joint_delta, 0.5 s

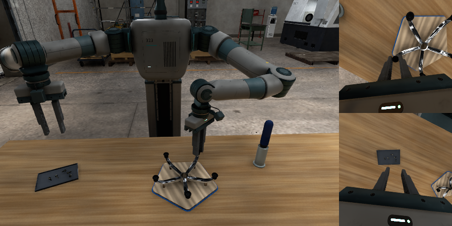R joints 81 59 -72 106 -92 101 -147, 576 -372 219, 0 0 -100, -22 97 0, 40. L joints 70 36 -81 114 -106 94 -58, 527 143 76, 0 0 -100, 71 -71 0, 22. Torso joints 690. Camera 1173 22 586, -89 1 -46, 2 100 -1

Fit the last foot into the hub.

L496500498497495496497488
